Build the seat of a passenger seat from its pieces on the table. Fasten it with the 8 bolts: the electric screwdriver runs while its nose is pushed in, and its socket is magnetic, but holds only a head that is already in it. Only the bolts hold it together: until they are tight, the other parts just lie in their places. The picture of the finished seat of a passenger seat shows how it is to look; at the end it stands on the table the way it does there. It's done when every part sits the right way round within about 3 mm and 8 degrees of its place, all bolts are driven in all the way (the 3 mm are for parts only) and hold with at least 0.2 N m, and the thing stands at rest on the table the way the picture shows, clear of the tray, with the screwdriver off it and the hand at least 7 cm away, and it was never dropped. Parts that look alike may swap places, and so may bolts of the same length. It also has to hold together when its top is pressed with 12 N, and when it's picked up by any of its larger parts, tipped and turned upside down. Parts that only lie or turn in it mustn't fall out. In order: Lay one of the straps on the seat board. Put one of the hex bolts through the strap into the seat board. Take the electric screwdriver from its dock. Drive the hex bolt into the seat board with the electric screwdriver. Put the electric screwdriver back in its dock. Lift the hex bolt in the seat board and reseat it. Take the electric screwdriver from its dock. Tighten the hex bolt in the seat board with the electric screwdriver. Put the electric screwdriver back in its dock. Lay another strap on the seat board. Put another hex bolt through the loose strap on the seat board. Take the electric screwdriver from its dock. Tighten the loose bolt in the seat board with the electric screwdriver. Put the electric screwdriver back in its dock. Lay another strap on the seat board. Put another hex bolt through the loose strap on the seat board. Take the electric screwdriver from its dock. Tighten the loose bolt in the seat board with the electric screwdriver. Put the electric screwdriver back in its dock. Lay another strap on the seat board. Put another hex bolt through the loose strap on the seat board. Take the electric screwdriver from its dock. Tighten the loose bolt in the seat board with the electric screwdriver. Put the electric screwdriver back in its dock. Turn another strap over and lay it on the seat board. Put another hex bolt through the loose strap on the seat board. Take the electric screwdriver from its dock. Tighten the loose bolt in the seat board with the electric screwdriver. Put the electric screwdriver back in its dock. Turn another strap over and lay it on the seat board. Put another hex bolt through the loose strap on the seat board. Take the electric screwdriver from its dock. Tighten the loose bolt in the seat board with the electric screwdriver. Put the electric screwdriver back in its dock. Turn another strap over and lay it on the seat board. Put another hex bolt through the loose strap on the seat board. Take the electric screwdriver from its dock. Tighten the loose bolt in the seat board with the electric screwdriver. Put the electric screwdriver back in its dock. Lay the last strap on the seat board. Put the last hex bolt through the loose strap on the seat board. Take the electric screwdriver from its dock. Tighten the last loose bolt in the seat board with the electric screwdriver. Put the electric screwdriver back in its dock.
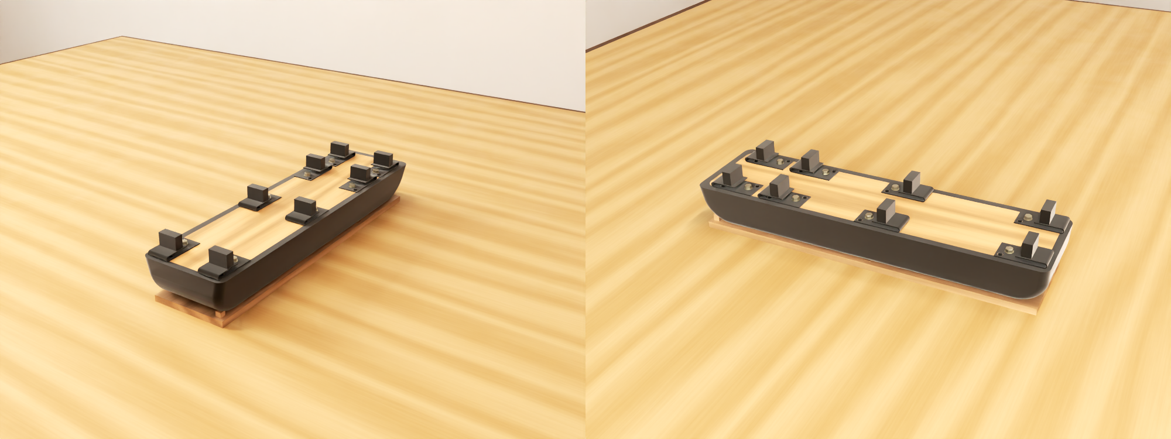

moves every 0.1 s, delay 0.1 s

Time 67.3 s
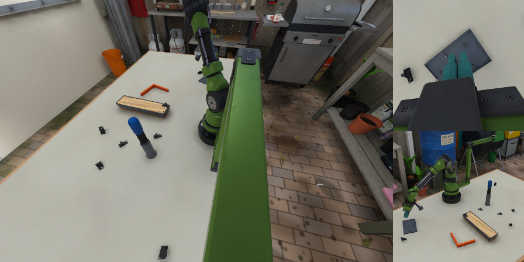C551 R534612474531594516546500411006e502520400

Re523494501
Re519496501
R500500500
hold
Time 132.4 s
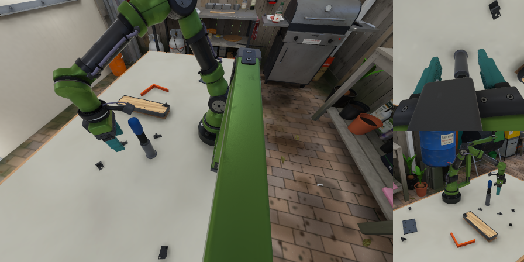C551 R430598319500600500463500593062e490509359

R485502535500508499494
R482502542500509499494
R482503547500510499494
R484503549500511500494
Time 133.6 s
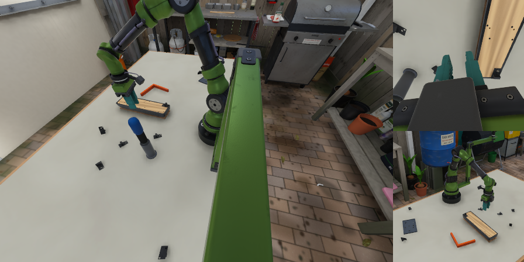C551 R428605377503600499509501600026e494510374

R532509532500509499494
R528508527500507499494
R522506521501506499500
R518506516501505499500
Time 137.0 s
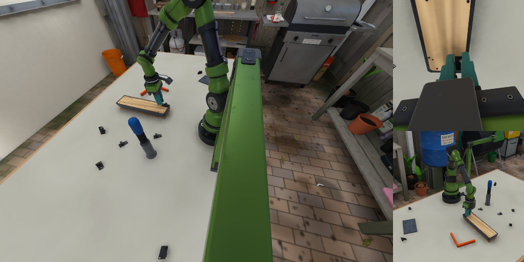C551 R451619396507600500506500600014e501509379

R502506499
R501505500
hold
hold
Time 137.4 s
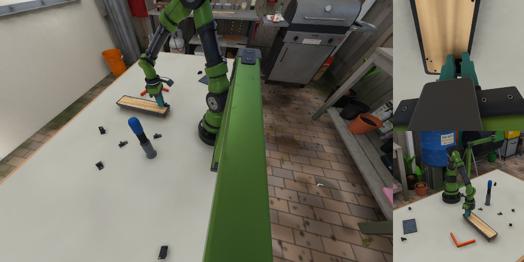C551 R452621396507600500505500600014e501509379

hold
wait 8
R499500500
hold
hold
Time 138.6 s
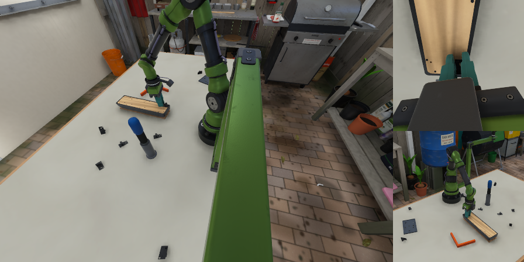C551 R451621396507600500505500600014e500509379

hold
hold
hold
hold
hold
hold
R500500500500500500495
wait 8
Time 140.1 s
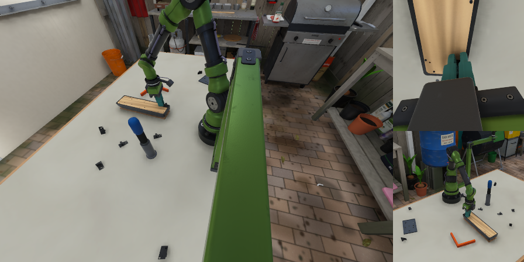C551 R451621396507600500505499600008e500509380

hold
hold
hold
hold
R500500500500500500497
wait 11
R500500500500500501500
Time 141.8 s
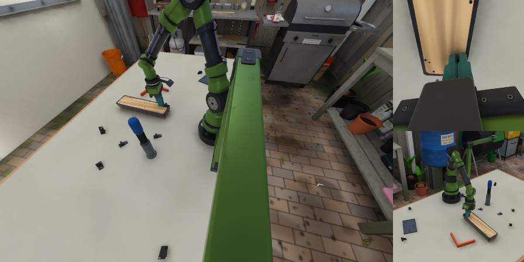C551 R451621396507600500505499600006e500509379

R501500500500500503500
R501499500500500506500
R501499500500500508500
R501498500500500508500
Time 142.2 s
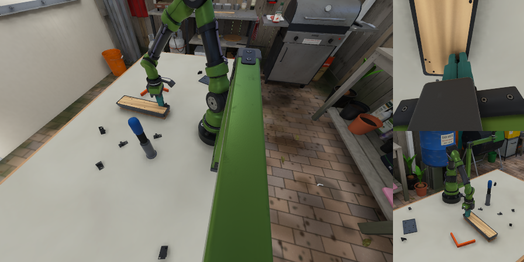C551 R452621396501600500505500600006e502508379

R501497500
R500497500
R500499500500500501500
R500500500500500500500
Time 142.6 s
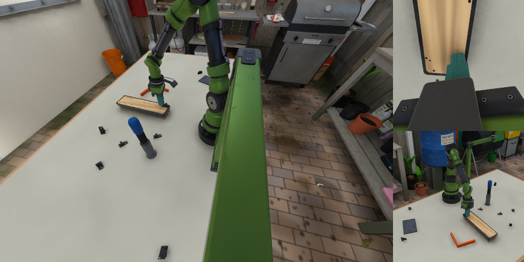C551 R452620396495600500505500600000e505507377

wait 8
R500500500500500500513
hold
hold
hold
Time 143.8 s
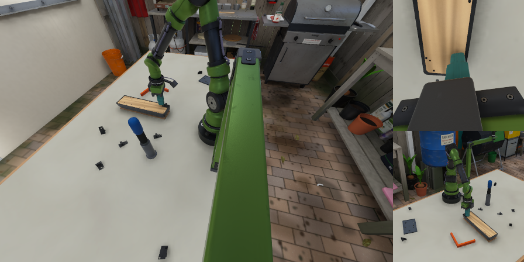C551 R452620396495600500505500600000e505507377

hold
hold
hold
R500497500
R500493500
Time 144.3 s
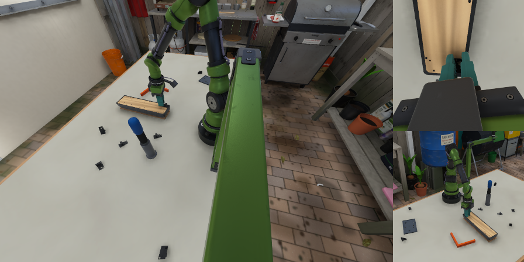C551 R452620396495600500505500600013e505507377

R498488500500504499500
R496485501499508497500
R495486502499512495500
R495488503499515494500
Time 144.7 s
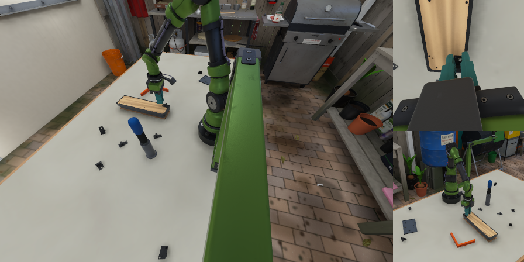C551 R451615396497600500510500599013e507506375

R495493503499513495500
R497498503500510496500
R498503502
R499505501500502499500
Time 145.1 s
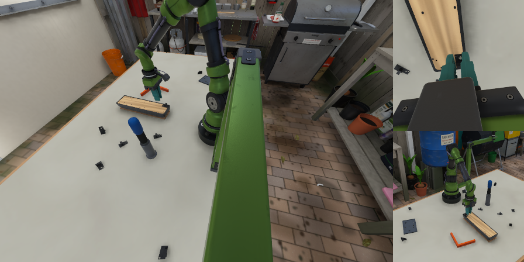C551 R449612397505600499529500596013e504507376

R500504500
R500502500
hold
hold
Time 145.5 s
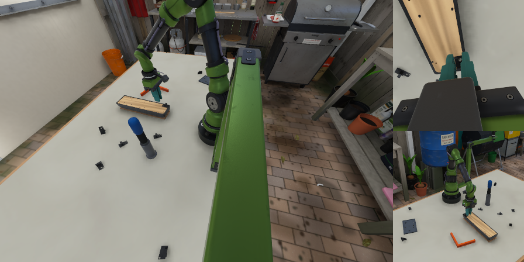C551 R449613398505600499531499595013e503508377

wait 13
R500500500500499500500
R501501499500497500500
R502504498500493500500
R504507497500489500500
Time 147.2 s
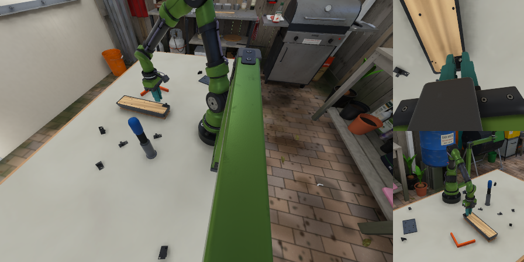C551 R449614397505600499528499596013e503508377

R505508497500487499500
R505509497500488499500
R504509497500490499500
R503508498500494500500
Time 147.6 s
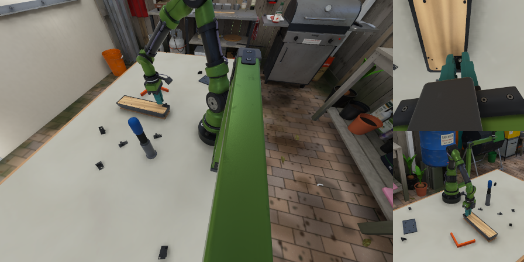C551 R451618396507600500510499599013e502508378

R501507499500497500500
R500506499
R499505500
hold
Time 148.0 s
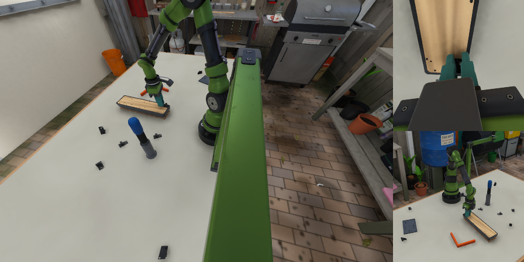C551 R451620395507600500506499600013e501509379

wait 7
R500500500500500500495
hold
hold
hold
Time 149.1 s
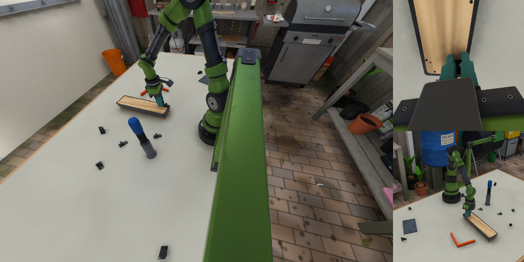C551 R451621396507600500506499600007e501509379

hold
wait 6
R500501499499500500497
hold
hold
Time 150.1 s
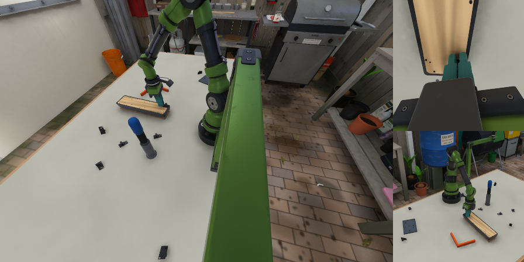C551 R451621396507600500506500600007e501509379

hold
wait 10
R500502500500500500513
hold
hold
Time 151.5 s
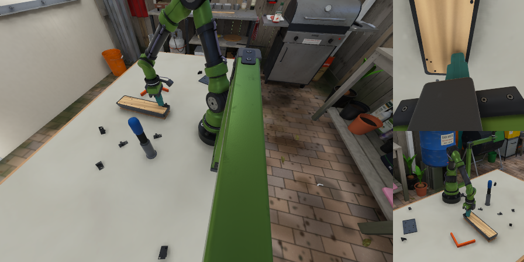C551 R451620395507600500506500600000e501509379

hold
hold
hold
R500498501
R500495501
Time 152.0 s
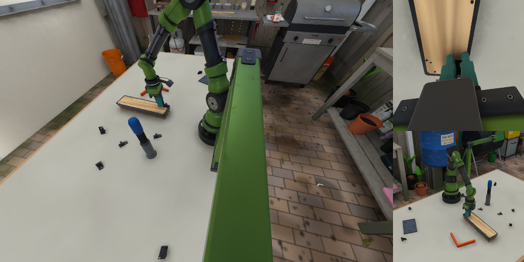C551 R451621395507600500506500600013e500509379

R499492501500502500500
R498487501500505500500
R496484502501509501500
R495484504501513501500
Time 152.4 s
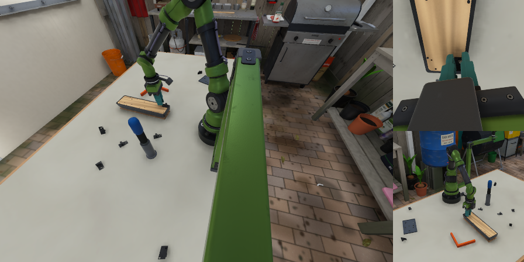C551 R451617396507600499509500600013e502508378

R496487504500514501500
R496492502500512501500
R497497501500508501500
R499503500500504500500
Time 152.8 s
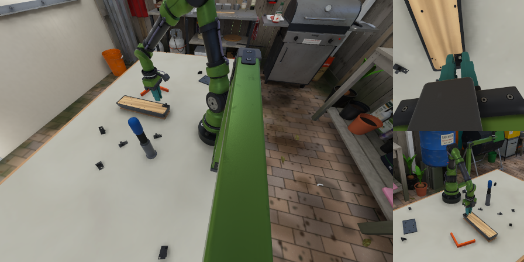C551 R449612397505600499528499596013e504507375

R500505500
hold
R501501500
hold
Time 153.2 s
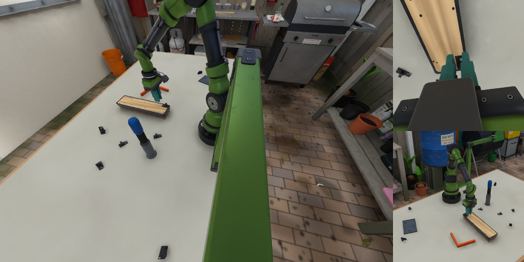C551 R449613397505600499531500595013e503507376

R500500500
hold
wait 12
R501501500500498500500
R502503499500496500500
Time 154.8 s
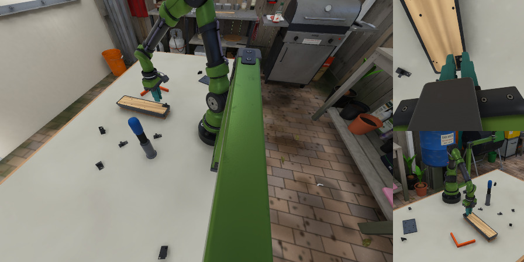C551 R449613397505600499531500595013e503507376

R503505498500492500500
R504508498500488499500
R505509497500487499500
R505510497499488499500
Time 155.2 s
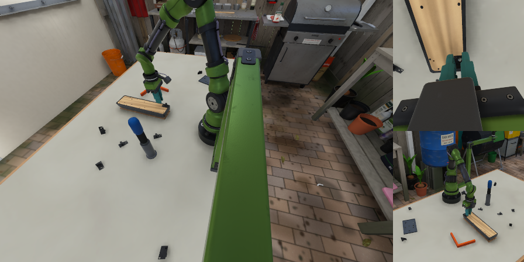C551 R450616396506600500517499598013e503508377

R503509498499491499500
R502508499500495499500
R501507499500498500500
R501507500
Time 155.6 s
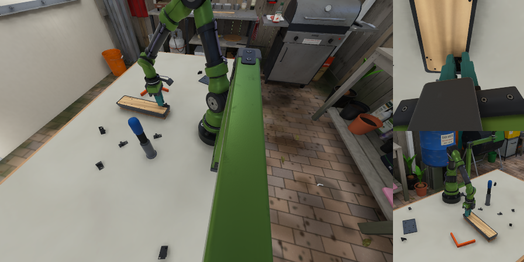C551 R452620396507600500506500600013e501509378

hold
R500501500
hold
hold
R500500500
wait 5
R499500499
hold
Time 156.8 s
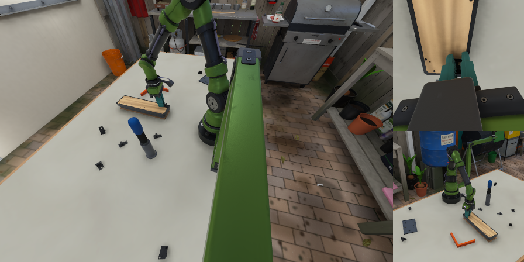C551 R452621395507600499506500600013e501509379

hold
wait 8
R499499500
hold
R499499500
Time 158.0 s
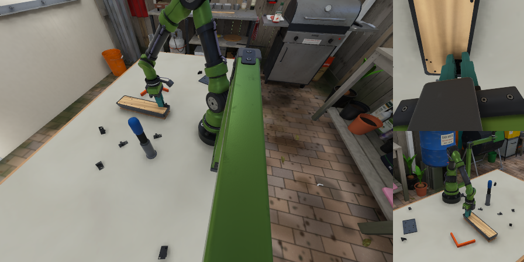C551 R451621395507600499506500600013e500509379

hold
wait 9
R500501500
hold
hold
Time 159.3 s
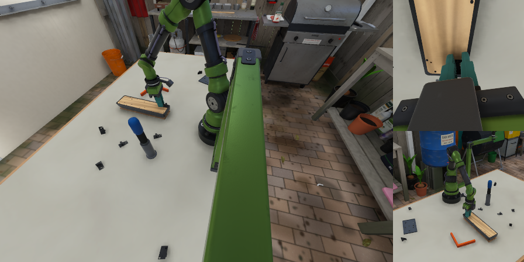C551 R451621395507600499506500600013e500509379

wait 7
R500500500500500500495
hold
hold
hold
hold
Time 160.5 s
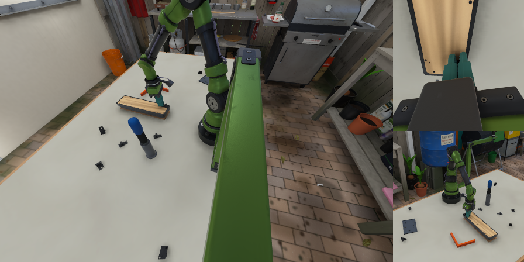C551 R451621395507600500506500600007e500509379

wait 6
R500500499500500500497
hold
hold
hold
R500500500500500500504
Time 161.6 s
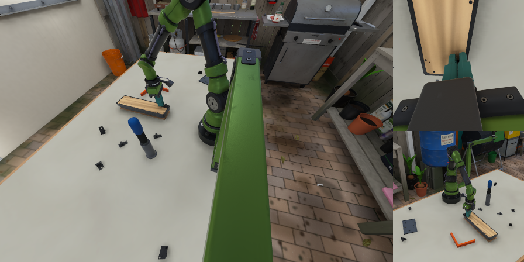C551 R451621395507600500506500600006e500509379

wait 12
R500500500500500501500
R501500500500500503500
R501500500500500505500
R502499500501500507500
R502499500501500506500
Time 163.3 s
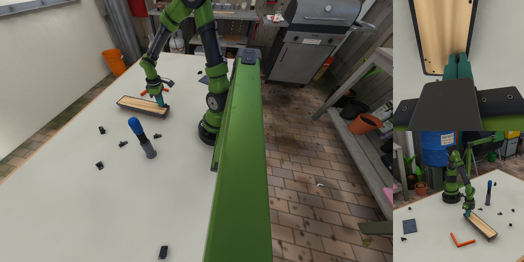C551 R451621395503600500506500600006e502508378

R501498500500500504500
R500497500
R500497501500500500504
R500497500500500500490
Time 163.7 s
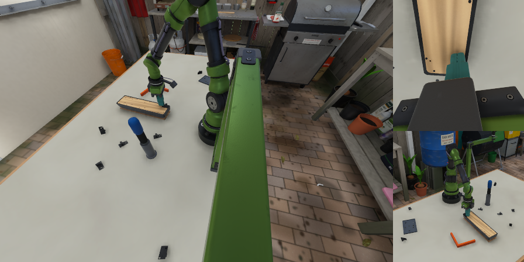C551 R452620395496600500506500600000e505507376

R500501500
hold
hold
hold
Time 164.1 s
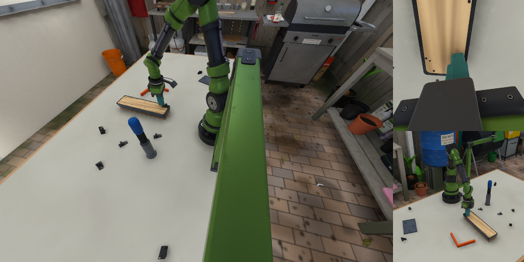C551 R452620395496600500506500600000e505507376

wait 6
R500500500500500500514
R500500500500500500513
hold
hold
hold
hold
R500499500
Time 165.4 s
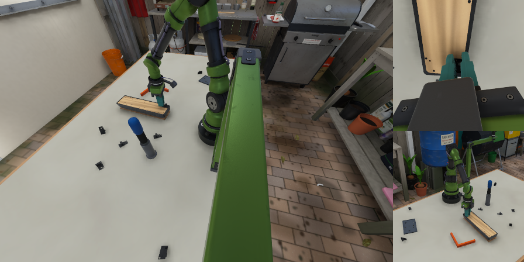C551 R452620395496600500506500600013e505507376

R501495500
R500491500500501500500
R498488500499505498500
R496486501499509497500
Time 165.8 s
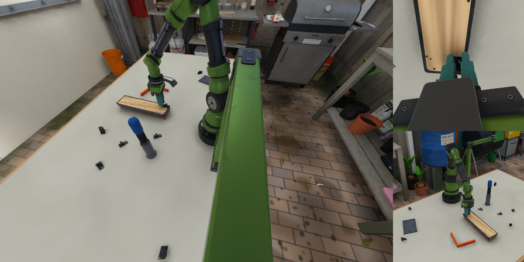C551 R452618395496600500507500600013e506506375

R494486503499513496500
R494488504499514495500
R496493503500512495500
R497499502500508497500
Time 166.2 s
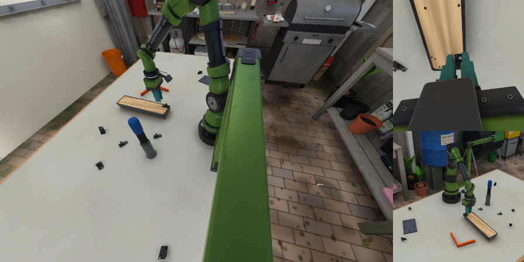C551 R450612396503600499526500597013e504506375

R499504501500504499500
R500506500
hold
hold
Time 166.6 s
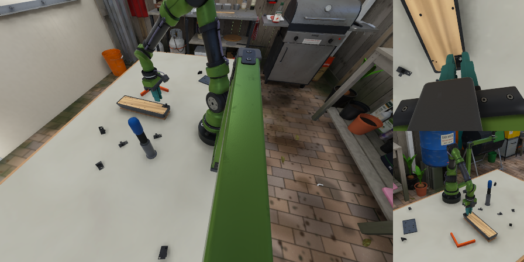C551 R449613397505600499531500595013e503507376

hold
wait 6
R500501500
hold
hold
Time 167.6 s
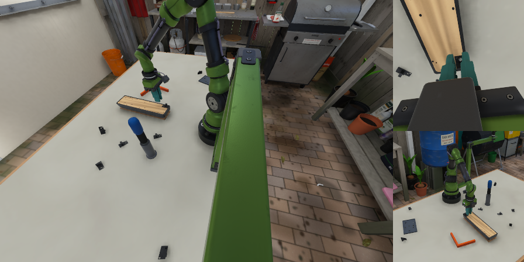C551 R449613397505600499531500595013e503507376

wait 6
R501500500500499500500
R501502499500497499500
R502505498500493499500
R504508496500489499500
R505509496500487499500
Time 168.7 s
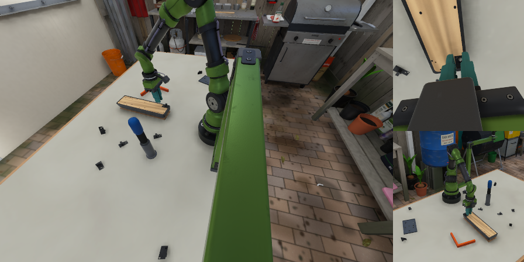C551 R450614396506600499526500597013e503507376

R505509496499488499500
R504509496499491500500
R503509497500494500500
R501508499
